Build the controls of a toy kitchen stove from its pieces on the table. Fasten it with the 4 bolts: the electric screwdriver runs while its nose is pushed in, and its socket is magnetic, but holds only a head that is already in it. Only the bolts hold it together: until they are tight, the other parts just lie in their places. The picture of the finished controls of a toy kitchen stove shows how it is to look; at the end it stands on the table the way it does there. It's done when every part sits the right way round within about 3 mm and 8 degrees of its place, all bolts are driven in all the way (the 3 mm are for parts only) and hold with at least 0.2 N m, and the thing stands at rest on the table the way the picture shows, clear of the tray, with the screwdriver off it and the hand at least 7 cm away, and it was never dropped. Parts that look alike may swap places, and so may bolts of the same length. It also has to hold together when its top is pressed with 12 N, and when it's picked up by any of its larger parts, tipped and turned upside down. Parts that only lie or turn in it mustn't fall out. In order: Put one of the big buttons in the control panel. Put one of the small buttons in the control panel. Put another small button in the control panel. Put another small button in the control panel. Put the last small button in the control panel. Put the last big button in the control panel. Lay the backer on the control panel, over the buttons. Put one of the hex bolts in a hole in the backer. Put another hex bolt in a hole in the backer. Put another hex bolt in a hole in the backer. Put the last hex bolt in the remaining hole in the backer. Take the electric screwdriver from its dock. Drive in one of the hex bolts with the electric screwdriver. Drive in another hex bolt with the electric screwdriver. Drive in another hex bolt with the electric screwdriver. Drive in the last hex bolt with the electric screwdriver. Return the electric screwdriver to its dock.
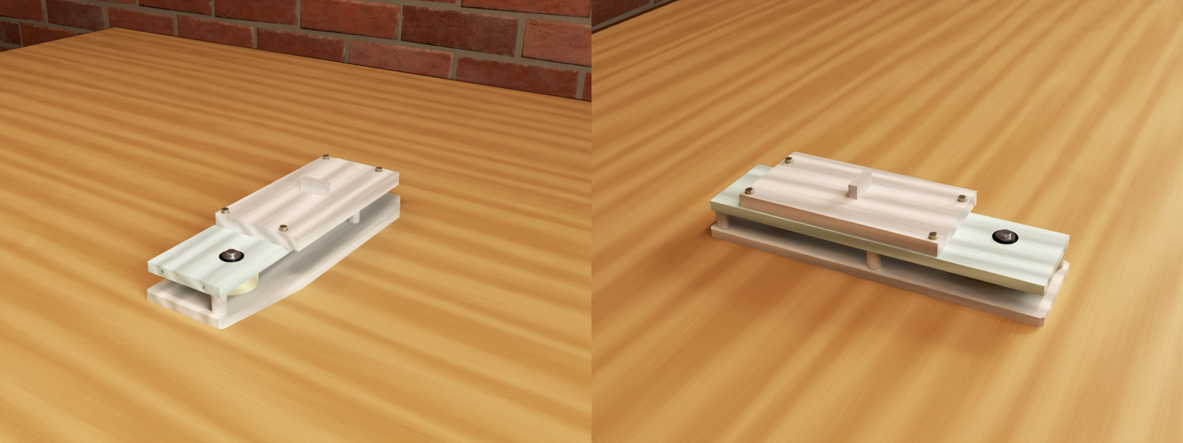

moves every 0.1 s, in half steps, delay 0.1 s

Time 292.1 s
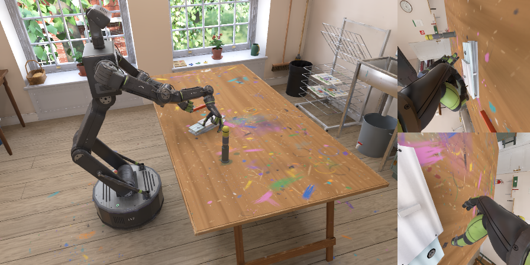C532 R513723620461583459588520457086t515496624i524597625m507598625r490540566l479539559e444664612 L486717664579556525472497596000t518460606i519447607m507456568r490459561l479460555e391685731

L523502451504534466500
L519502462503528474500
L514504472502520482500
L511504477500514488500
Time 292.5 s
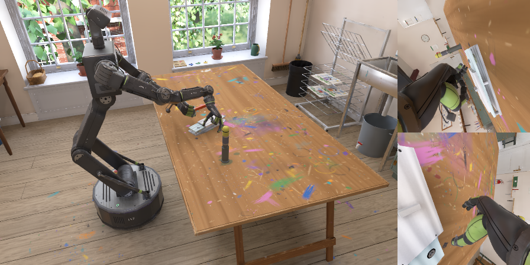C532 R514723620461583459588520457086t515496624i524597625m507598625r490540566l479539559e444664612 L491717653593536507494496600000t518460606i519447607m507456568r490459561l479460555e393685727

L512508471499510492500
L517514464
L516522468
L509524481
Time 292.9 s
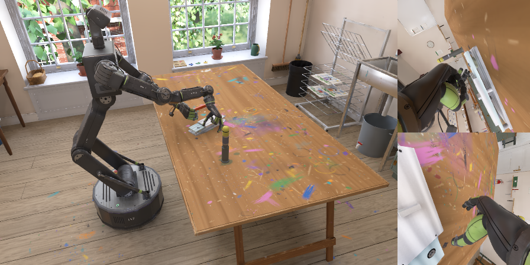C532 R514723620461583459588520457086t515496624i524597625m507598625r490540566l479539559e444664612 L495720646595531502500496600000t518460606i519447607m507456568r490459561l479460555e396685721

L501516492
L498504498
hold
hold
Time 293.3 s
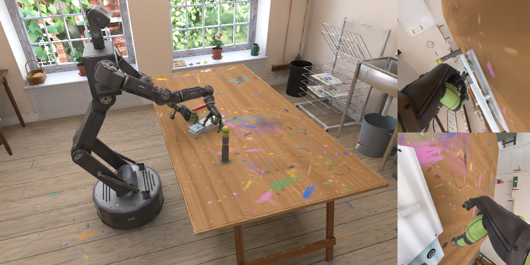C532 R514723620461583459588520457086t515496624i524597625m507598625r490540566l479539559e444664612 L496723644595531502499496600000t518460606i519447607m507456568r490459561l479460555e396686716

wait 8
L498498502
L499498504i500501500
L501500508m499500501
L501500508
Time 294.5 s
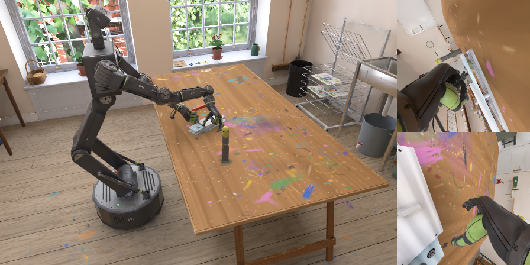C532 R514723620461583459588520457086t515496624i524597625m507598625r490540566l479539559e444664612 L496723645595531502499496600000t518460606i519447607m507456568r490459561l479460555e396686716

L497500504r500500501
L496500499m500500501l500500501
hold
Lm500500501
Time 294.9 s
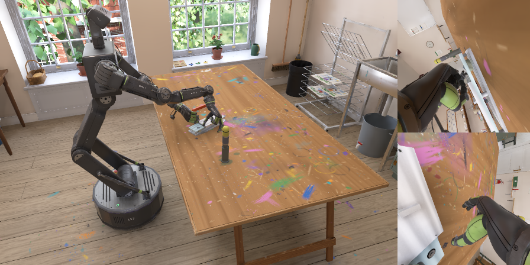C532 R514723620461583459588520457086t515496624i524597625m507598625r490540566l479539559e444664612 L496724646595532502499496600000t518460606i519447608m506456569r490459561l479460556e396686717

hold
Lm500500501
hold
hold
Lr500500501
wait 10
L496496499
L496498499
hold
L496498499
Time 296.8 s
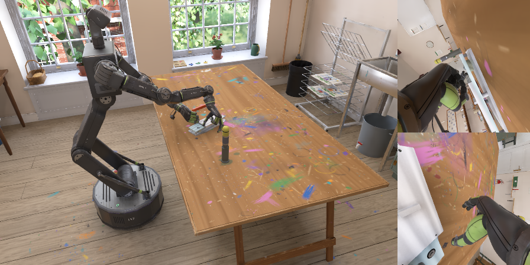C532 R514723620461583459588520457086t515496624i524597625m507598625r490540566l479539559e444664612 L496724645595532502499496600000t518460606i519447608m506456570r490459562l478460556e396686717

L496498499
L496500499
hold
hold
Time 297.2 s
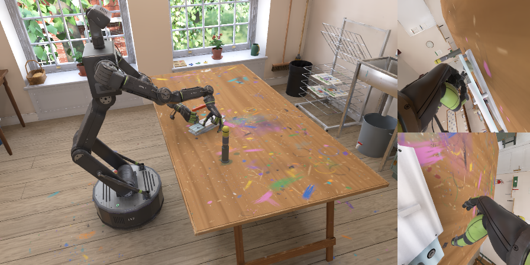C532 R514723620461583459588520457086t515496624i524597625m507598625r490540566l479539559e444664612 L496724645595531502499496600000t518460606i519447608m506456570r490459562l478460556e396686716

L498500500
hold
L496500501
hold
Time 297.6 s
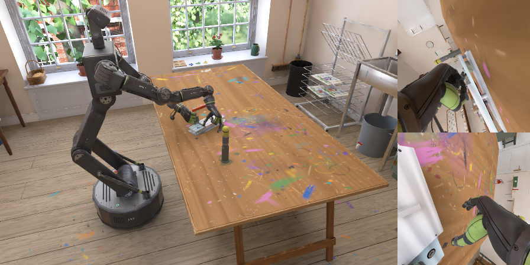C532 R514723620461583459588520457086t515496624i524597625m507598625r490540566l479539559e444664612 L496725645595531502499496600000t518460606i519447608m506456570r490459562l478460556e396686716

hold
L498498502
hold
hold
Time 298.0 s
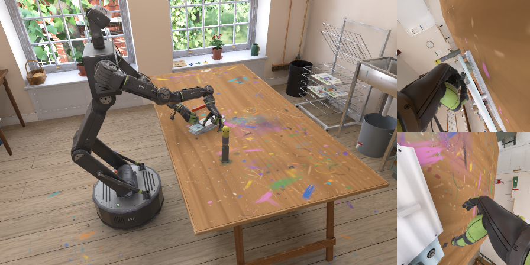C532 R514723620461583459588520457086t515496624i524597625m507598625r490540566l479539559e444664612 L496725645595531502499496600000t518460606i519447608m506456570r490459562l478460556e395686716

hold
hold
hold
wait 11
L498500502
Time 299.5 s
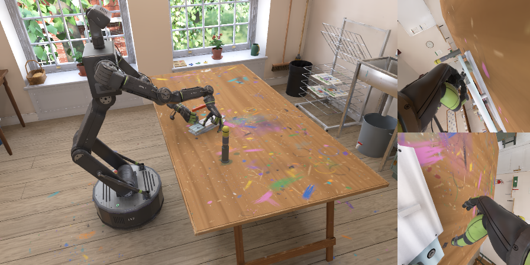C532 R514723620461583459588520457086t515496624i524597625m507598625r490540566l479539559e444664612 L496725645595531502499496600000t518460606i519447608m506456570r490459562l478460556e395686716

hold
L498500502
hold
Lt500501500i500499500
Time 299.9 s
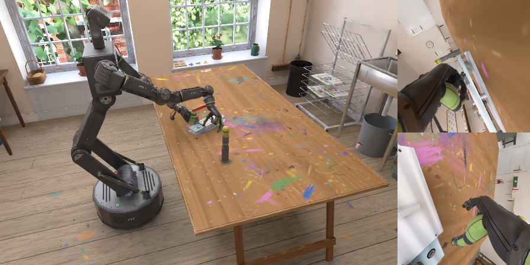C532 R514723620461583459588520457086t515496624i524597625m507598625r490540566l479539559e444664612 L496725645595531502499496600000t518460606i519447608m506456570r490459563l478460556e395687716

Lt500503500i500497500
Lt500505500i499495500
Lt500505500i499494500m500500502r500500501l500500501
Lt500504500m500500503r500501502l500501502
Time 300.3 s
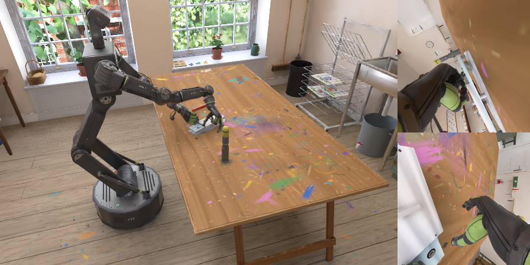C532 R514723620461583459588520457086t515496624i524597625m507598625r490540566l479539559e444664612 L496725645595531502499496600000t518462606i519444608m506456570r490459563l479460556e395687716

Lm500500503r500501503l500501503
Li500499500m500500502
hold
Lm500500501
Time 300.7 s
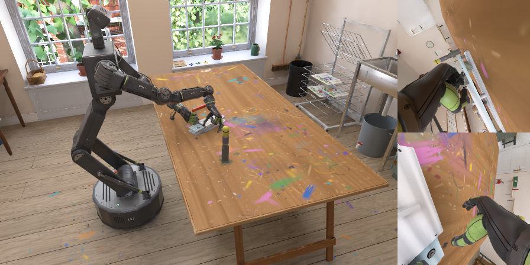C532 R514723620461583459588520457086t515496624i524597625m507598625r490540566l479539559e444664612 L496725645595531502499496600003t518466606i518440608m506456573r490460565l479461559e395687716

hold
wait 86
R496488499 L498496500
R496476501 L498492500
R496468501 L498488500
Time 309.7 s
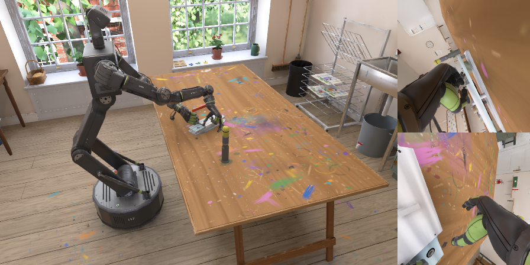C532 R513722620461583459588520457086t515496624i524597625m507598625r490540566l479539559e444664612 L496725645595532502499496600003t518466606i518440608m506456574r490460566l479461559e395687716

R496466499 L498484502
R498474500 L494476501
L490470501
L484462500
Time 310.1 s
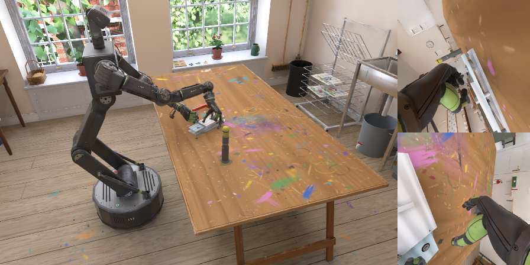C532 R514716620462583459588520457086t515496624i524597625m507598625r490540566l479539559e445664610 L495722645595532502499496600003t518466606i518440608m506456574r490460566l479461559e396686718

R496496499 L476456501e506488533
L469454502
L469456504500500502500
L464454511499496510500
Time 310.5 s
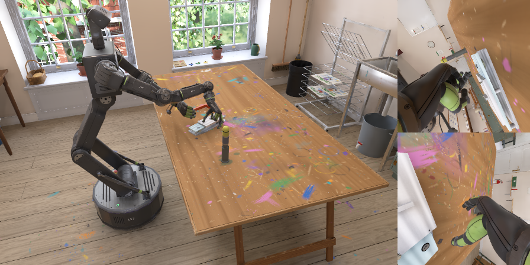C532 R513716620461583459588520457086t515496624i524597625m507598625r490540566l479539559e445664610 L490713646595532502499496600003t518466606i518440608m506456574r490460566l479461559e396684724

L456450527497492520500
L448466546498490528500
L447490564497488536500
L453514566497488536500
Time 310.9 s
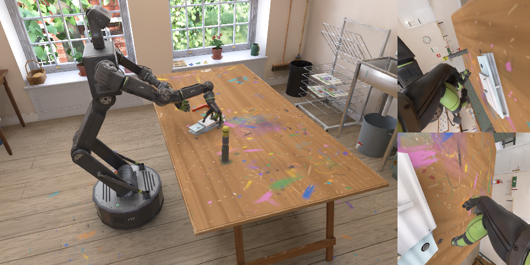C532 R513716620461583459588520457086t515496624i524597625m507598625r490540566l479539559e445664610 L480706653588547507494497600004t518466606i518440608m506456574r490460566l479461559e397678735

L464528556496490532500
L474532541497492526500
L484530528498492518500
L490520515499496510500
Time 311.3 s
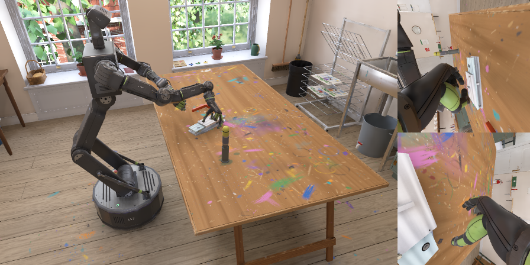C532 R513716620461583459588520457086t515496624i524597625m507598625r490540566l479539559e445664610 L473712664576565511488498599004t518466606i518440608m506456574r490460566l479461559e394674745

hold
hold
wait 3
B502497500
B507488500
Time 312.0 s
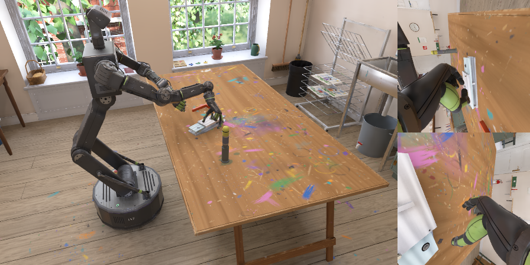C532 R513716620461583459588520457086t515496624i524597625m507598625r490540566l479539559e445664610 L472714665574567511487498599004t518466606i518440608m506456574r490460566l479461559e393674746

B515474500
B523462499
L508502489502500502500 B527455499
B528454499
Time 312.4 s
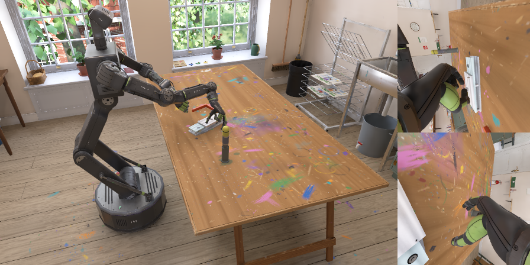C532 R521716613462583459588519457086t515496624i524597625m507598625r490540566l479539559e453664602 L480714658574566511487498599004t518466606i518440608m506456574r490460566l479461559e402674738

B525458499
B519468499
B511481500
hold
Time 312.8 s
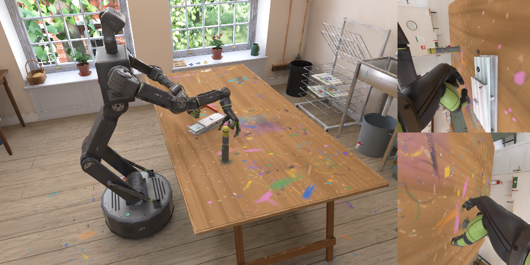C532 R537717597461583460588521457086t515496624i524597625m507598625r490540566l479539559e468664587 L496715642573567512487497599004t518466606i518440608m506456574r490460566l479461559e417674724

hold
hold
hold
hold
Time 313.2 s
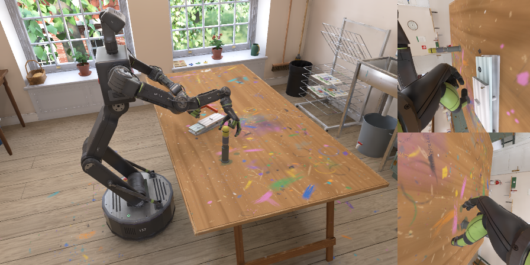C532 R537716597462583459588519457086t515496624i524597625m507598625r490540566l479539559e469664586 L496714642573567511487498599004t518466606i518440608m506456574r490460566l479461559e418674723

hold
hold
hold
hold
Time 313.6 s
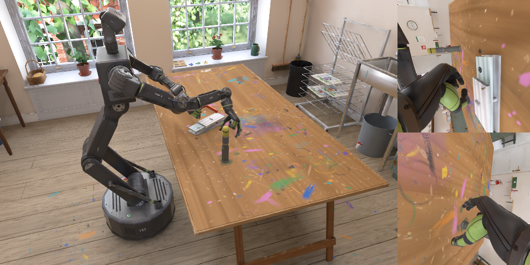C532 R538716596461583459588520457086t515496624i524597625m507598625r490540566l479539559e469664586 L497714641573567511487497599004t518466606i518440608m506456574r490460566l479461559e418674722

hold
hold
hold
hold
hold
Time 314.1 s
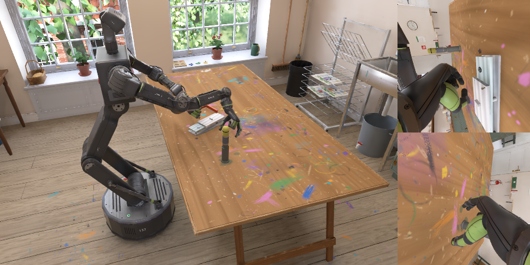C532 R538716597461583459588520457086t515496624i524597625m507598625r490540566l479539559e469664586 L497714642573567511487498599004t518466606i518440608m506456574r490460566l479461559e418674723

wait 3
R497498506 L495498505500500502500
R493496521498496500500 L487498522499498508500
R488496543496490499500 L476498545498494514500
R480500560492484499500 L465498568495492520500
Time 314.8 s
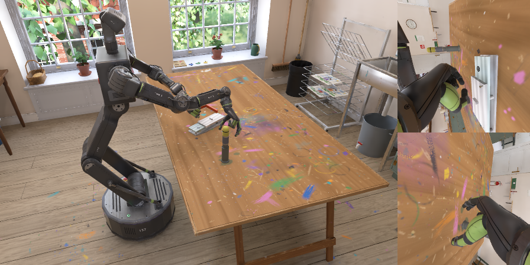C532 R537716600462582458589520459086t515496624i524597625m507598625r490540566l479539559e469664588 L495715645570570512486497599004t518466606i518440608m506456574r490460566l479461559e418672724

R473502569488478498500 L459500583495492522500
R465504564488476498500 L454502589495492522500
R467508552490478499500 L452502590495492522500
R472514533492482499500 L452502592495492522500
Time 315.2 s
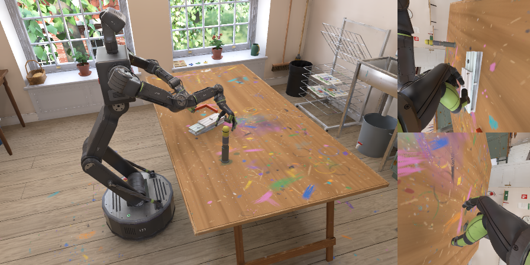C532 R532717613471579446595516472086t515496624i524597625m507598625r490540566l479539559e466666595 L486715663558580513480498598004t518466606i518440608m506456574r490460566l479461559e410665737

R480518517494488499500 L454502593495494520500
R487520508496494499500 L454502593495494520500
R494516503 L454502593495494520500
R496508497500498500500 L454504593496494518500
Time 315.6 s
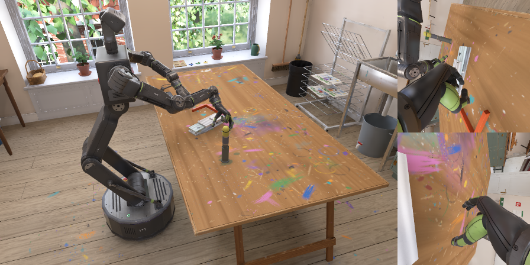C532 R529721617475577441597514478086t515496624i524597625m507598625r490540566l479539559e463670597 L475717683545588512476499597004t518466606i518440608m506456574r490460566l479461559e398654749

L454504591496494518500
L452504589495494520500
L454506591495494520500
L453506595494492517500
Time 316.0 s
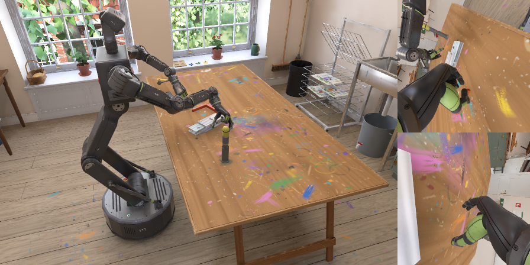C532 R528722617476577440597514479086t515496624i524597625m507598625r490540566l479539559e463670597 L465718704532594511471499596004t518466606i518440608m506456574r490460566l479461559e386645756

L453506595494492517500
L452506592494494517500
L454506591494494517500
L452508590494494517500
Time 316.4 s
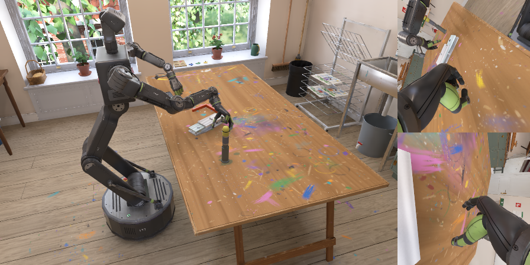C532 R528722617476577440597514479086t515496624i524597625m507598625r490540566l479539559e463670597 L454720724520598508467499594004t518466606i518440608m506456574r490460566l479461559e375640758

L452510590494494517500
L454510591494494517500e496492501
L454512591493494519500
L454514591493494519500
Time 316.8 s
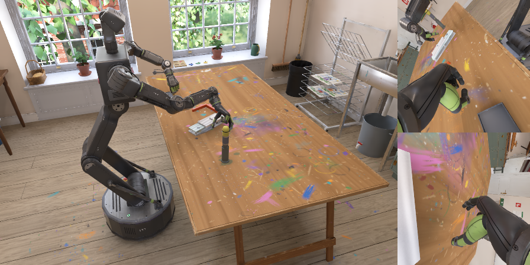C532 R529722617476577440597514479086t515496624i524597625m507598625r490540566l479539559e463670597 L444723744507600503462500593004t518466606i518440608m506456574r490460566l479461559e370638759

L454520587493494519500
L459526581491492519500
L465530568491494519500
R498498498 L473534549494496513500
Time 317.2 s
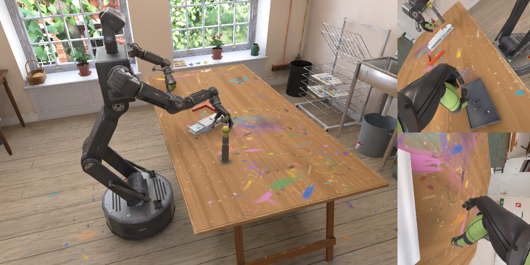C532 R529722617476577441597514479086t515496624i524597625m507598625r490540566l479539559e463670596 L434728763493600496458501591004t518466606i518440608m506456574r490460566l479461559e374641758

L484532530499498508500
L490526515501498504500
L493518505
L496508499
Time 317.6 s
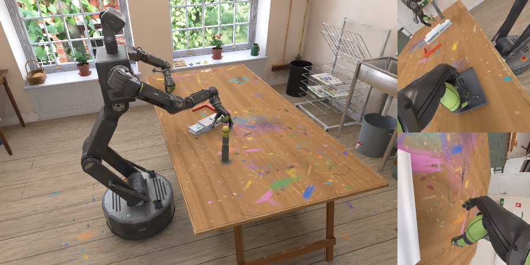C532 R529722617476577441597514479086t515496624i524597625m507598625r490540566l479539559e463670596 L431735769488599494456500590004t518466606i518440608m506456574r490460566l479461559e381648756

hold
hold
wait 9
L501498496
L501500492500496500500
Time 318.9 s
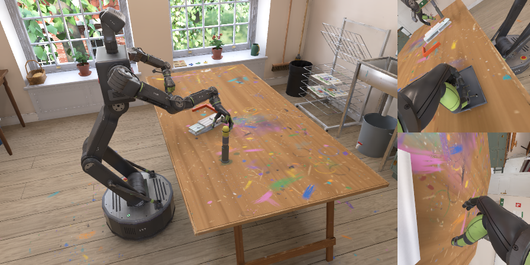C532 R529722617476577440597514479086t515496624i524597625m507598625r490540566l479539559e463670597 L431736769488599494456500590004t518466606i518440608m506456574r490460566l479461559e381648755

L503502490500490500500
L503502492500490500500
L501502494
L499504496
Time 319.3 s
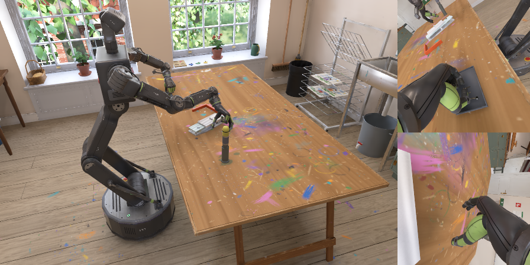C532 R529722617476577440597514479086t515496624i524597625m507598625r490540566l479539559e463670597 L432737768488599493451500587004t518466606i518440608m506456574r490460566l479461559e380649755

L498504498
L500502498
L500502498
L498496498t500501501
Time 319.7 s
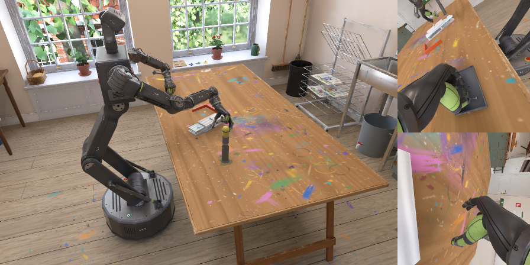C532 R529722617476577440597514479086t515496624i524597625m507598625r490540566l479539559e463670597 L432738768488599493451500587003t518466605i518440608m506456574r490460566l479461559e381649755

hold
hold
hold
hold
hold
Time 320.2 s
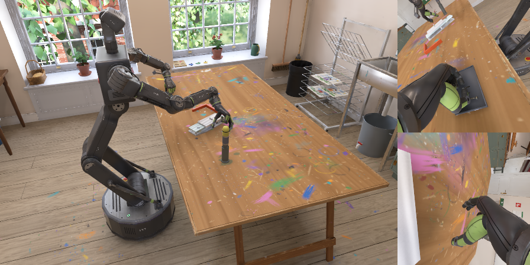C532 R529722617476577440597514479086t515496624i524597625m507598625r490540566l479539559e463670597 L432738768488599493451500587004t518466606i518440608m506456574r490460566l479461559e381649755

hold
Lt499501500
L499498494t499501501
L499500492
L499500490
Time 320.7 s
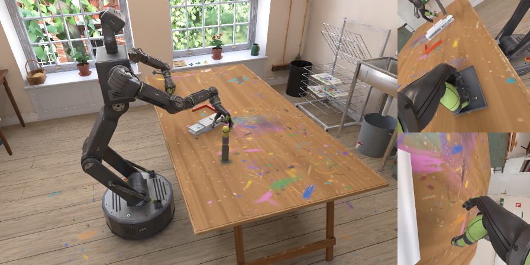C532 R529722617476577440597514479086t515496624i524597625m507598625r490540566l479539559e463670597 L432738768488599493451500587004t517467606i518440608m506456574r490460566l479461559e381649755

L501500490
L501498492
L501498492
L501498492
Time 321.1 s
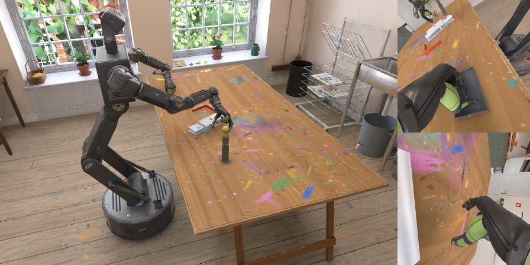C532 R529722617476577440597514479086t515496624i524597625m507598625r490540566l479539559e463670597 L432738766488599493451500587004t517467607i518440608m506456574r490460566l479461559e380649755

L503500490
L501498492
hold
hold
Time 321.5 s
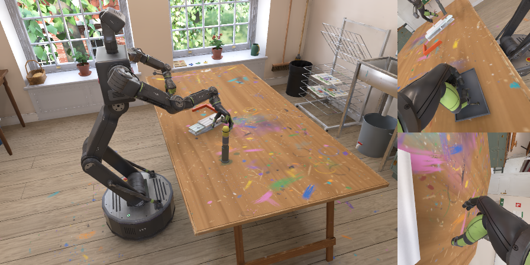C532 R529722617476577440597514479086t515496624i524597625m507598625r490540566l479539559e463670597 L433738765488599493451500587005t517467607i518440608m506456574r490460566l479461559e380649755

L498498498t501499500
hold
hold
Le487536488
